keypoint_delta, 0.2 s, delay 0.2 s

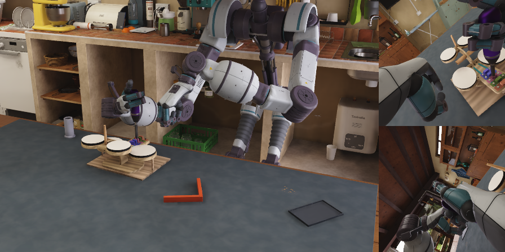R -147 513 1646, 94 -33 -10, -14 -11 -98, 0, tips 90 115 98, 31 51 98, 8 42 82. L -69 612 1553, 0 100 0, 62 0 79, 0, tips 24 -44 134, 27 -72 135, 9 -54 93. Base. Camera 1547, 0 37 93, 100 0 0

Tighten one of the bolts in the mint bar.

R500502500500501500500501500t494504501i500500496m499501496 L500500500t500500499i500501500m500500500 B500500500
